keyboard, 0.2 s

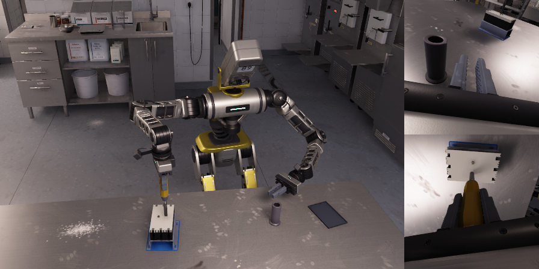R -144 849 1135, -1 100 0, -30 0 95, 28. L 300 1016 1291, -80 14 -59, -59 0 80, 15. Base. Camera 1864, 0 49 87, 100 0 0

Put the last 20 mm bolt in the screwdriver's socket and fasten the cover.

R> f1 x28
